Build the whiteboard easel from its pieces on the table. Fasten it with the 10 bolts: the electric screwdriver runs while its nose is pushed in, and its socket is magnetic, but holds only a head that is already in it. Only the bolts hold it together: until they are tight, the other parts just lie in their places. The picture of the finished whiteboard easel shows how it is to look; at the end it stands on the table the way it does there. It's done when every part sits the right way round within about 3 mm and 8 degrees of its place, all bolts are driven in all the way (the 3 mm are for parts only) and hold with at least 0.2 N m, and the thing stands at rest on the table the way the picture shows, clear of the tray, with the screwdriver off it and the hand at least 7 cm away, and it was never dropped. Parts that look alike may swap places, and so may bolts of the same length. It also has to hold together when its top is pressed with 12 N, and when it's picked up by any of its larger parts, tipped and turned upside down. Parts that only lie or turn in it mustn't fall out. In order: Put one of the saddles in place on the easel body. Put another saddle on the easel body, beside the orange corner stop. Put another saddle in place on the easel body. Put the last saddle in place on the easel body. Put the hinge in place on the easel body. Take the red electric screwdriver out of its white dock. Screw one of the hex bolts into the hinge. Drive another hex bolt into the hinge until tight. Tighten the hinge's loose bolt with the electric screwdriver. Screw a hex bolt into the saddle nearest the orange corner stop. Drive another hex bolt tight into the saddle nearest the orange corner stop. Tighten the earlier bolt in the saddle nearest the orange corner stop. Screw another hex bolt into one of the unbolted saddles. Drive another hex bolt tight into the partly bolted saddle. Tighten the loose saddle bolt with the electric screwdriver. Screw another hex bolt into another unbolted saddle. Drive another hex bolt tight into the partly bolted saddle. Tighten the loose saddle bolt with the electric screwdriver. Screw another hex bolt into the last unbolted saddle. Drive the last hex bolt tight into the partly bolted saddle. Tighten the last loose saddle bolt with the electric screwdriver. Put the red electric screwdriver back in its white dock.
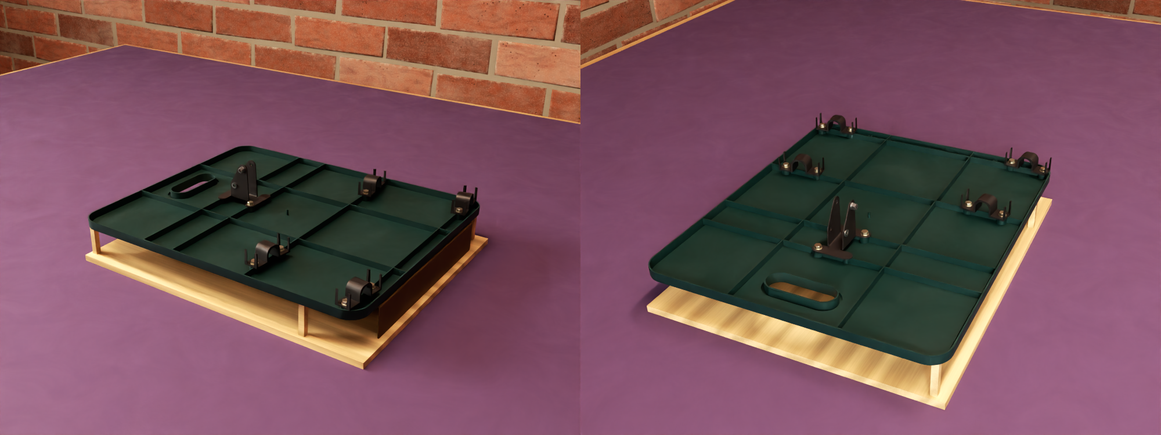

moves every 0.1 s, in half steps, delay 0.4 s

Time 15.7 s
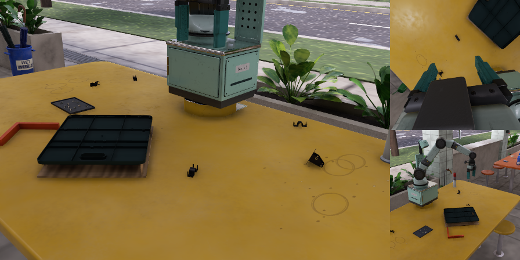C523 R504537458500600500426500567094e507449534

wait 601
R500496500
R500488500
R500474504
R498462511
R495488516500496500500
R493546515503490499500
R494592513504486498460
R496608510504482498460
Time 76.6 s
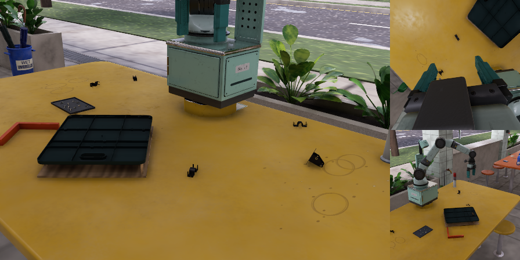C523 R504532459500600500426500567094e507448536

R497608505503480499460
R495610504503480499460
R496610502504480498465
R498612503504482498500
R499610502503482499500
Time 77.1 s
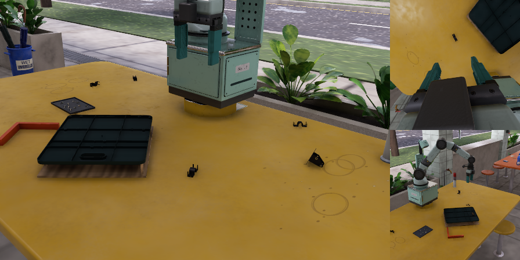C523 R502553462501600503417499556061e505452530

R500610500504480498500
R500608500502482497500
R499610502502484497500
R500594500501488498500
R501576498500492500500
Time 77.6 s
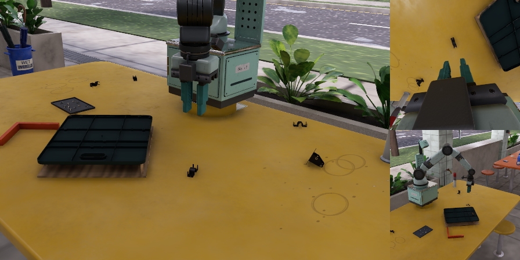C523 R502583462502600507408499540026e501467516

R501550498500496500500
R501538503500498500500
R499526502
R500520500
R500514500
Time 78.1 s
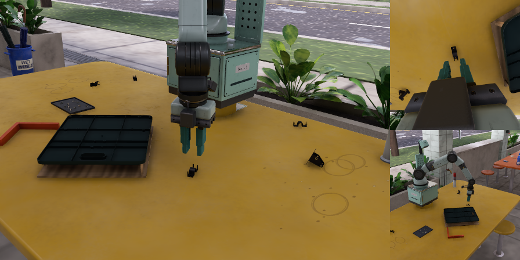C523 R502606462502600509405500531026e499483507

R501512503
R501508503
R500506500
hold
hold
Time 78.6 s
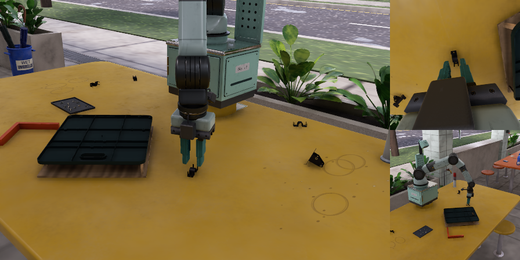C523 R502611463502600508405500531026e499486505

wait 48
R502508501
R501516503
R501520503
R501522503
R501518503
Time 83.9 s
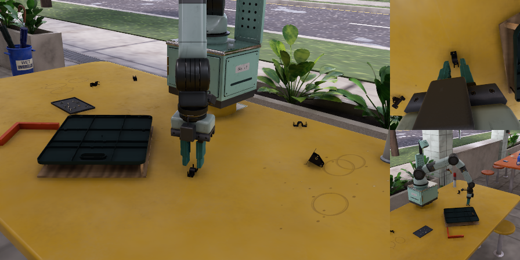C523 R502612463502600508405500531026e499487505

R499512502500500500483
hold
hold
hold
hold
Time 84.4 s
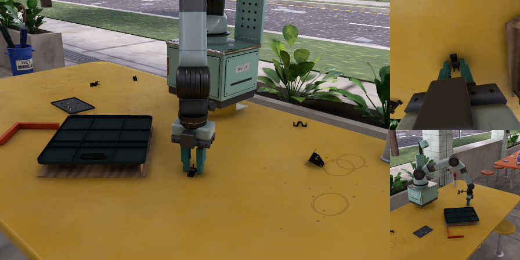C523 R502617463502600509405500531026e500491503

hold
hold
R502500501500500500490
hold
hold
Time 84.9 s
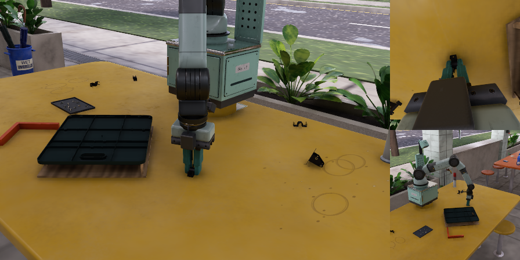C523 R502618463502600509405500531014e499491503

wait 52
R500496500
R500488500
R499476502500502500500
R495462504500504500500
R488448512500512500500
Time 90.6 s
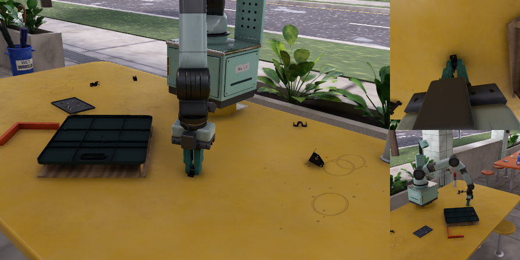C523 R502617463502600508405500531014e500491503

R481436523500526500500
R471434532500540500500
R462444538500548500500
R457462544500550500500
R453476549499552502500
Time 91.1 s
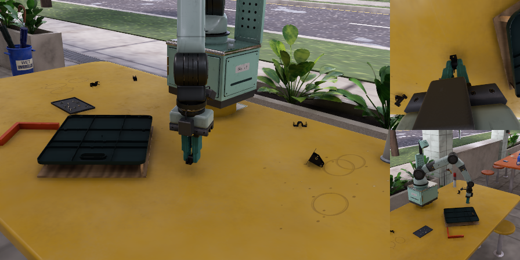C523 R500606466503600508409500540014e499480508

R450486551499554502500
R450492551500550500500
R450498551500550500500
R450500551500552500500
R451504549500552500500
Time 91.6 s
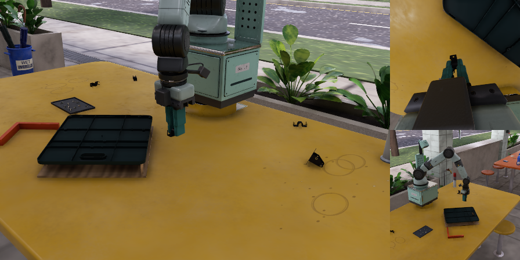C523 R488596478505600504437500578014e494468517

R448504550500552500500
R448506550500550500500
R452510548500546500500
R459514543500536500500
R468518537500522500500
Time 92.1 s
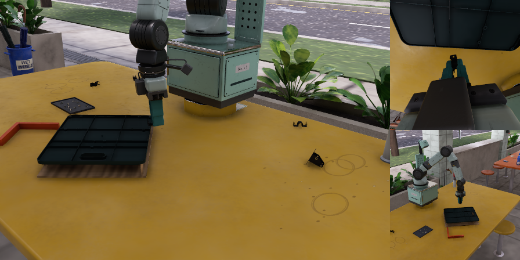C523 R474596492507600501480500598014e486464523

R474522526500512500500
R485524517
R493520507
R496516502
R498512499
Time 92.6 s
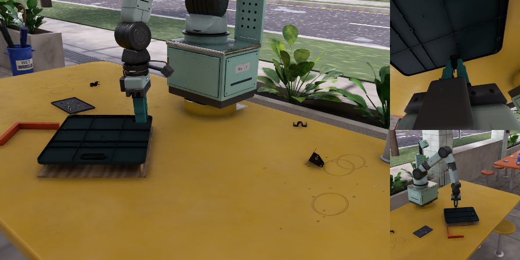C523 R464601503507600499509500600014e476465526

R498508499
R500506500
R500504500
R500504500
R500502500
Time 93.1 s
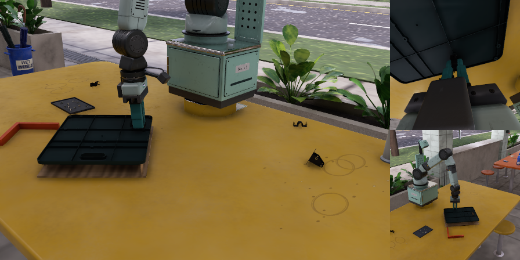C523 R463605503507600499509500600014e473468525

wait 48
R499502502
R501504503498500499500
R501504506
hold
hold
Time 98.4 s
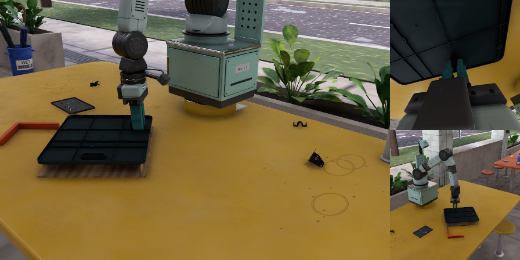C523 R463605503507600499509500600014e473469525

R500500500
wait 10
R500500500500500500514
R500500500500500500508
hold
hold
hold
hold
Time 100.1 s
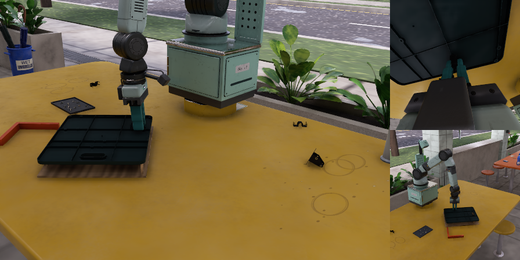C523 R463606504508600498509501600014e471469525

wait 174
R500498500
R500490500
R499478502
R496464502
R480456509
R447460528499502502500
R418472546498504503500
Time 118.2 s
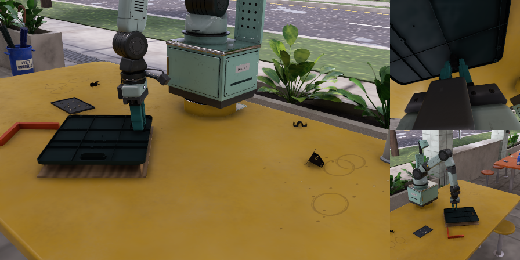C523 R463605504508600498509501600022e472467526

R404478553497508505500
R403482555496510507531
R399486560494512510500
R402488564493512512500
R410490569494514513500
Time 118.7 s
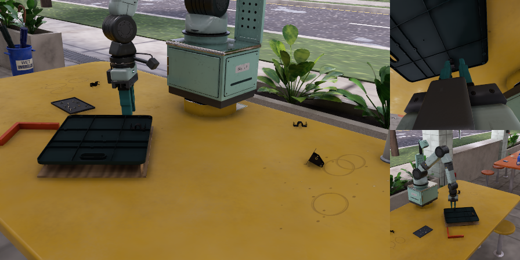C523 R450595511506600497511503599022e467461537

R418492576496514514500
R427494584499514513500
R434494591501514514500
R441496595501514514500
R449498598502512513500
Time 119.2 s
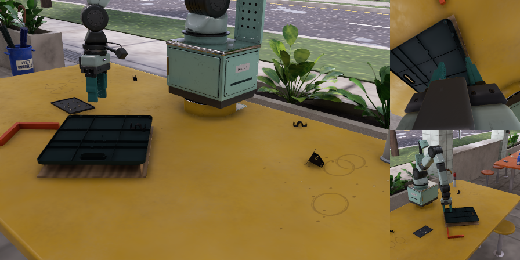C523 R425592528495600491522510597053e456459553

R458498603504514512500
R465500606506514513500
R472502607506514513500
R477506610509514512500
R481508611510514511500
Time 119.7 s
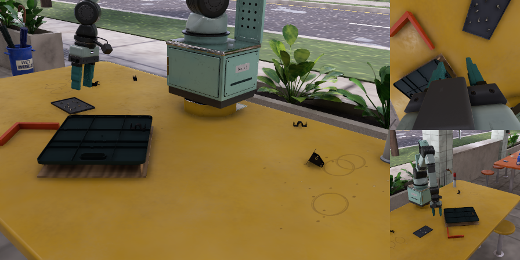C523 R409591554482598493533513594053e449458569

R484512610511514509500
R488514610511512509500
R492514608511512509500
R497516608512514507500
R499518608513514506500
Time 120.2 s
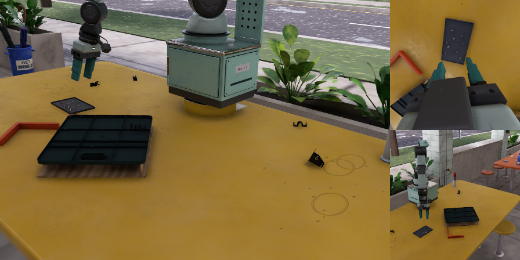C523 R402592583471596503544510589053e445459582

R502520612513512506500
R502522612511510505500
R503524610508510503500
R500524594506506501500
R502524577504504500500
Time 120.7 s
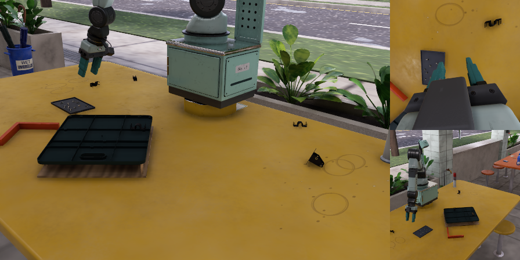C523 R401596613466593517553504584053e440464595

R501520555
R499516539502502501500
R499514528
R499512516
R499510509
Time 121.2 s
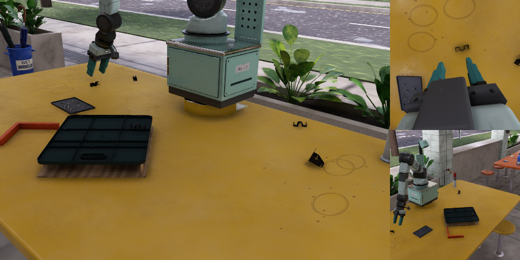C523 R401603638466591524559500581053e438471610

R498506503
R497504501
R498504499
R500504500
hold
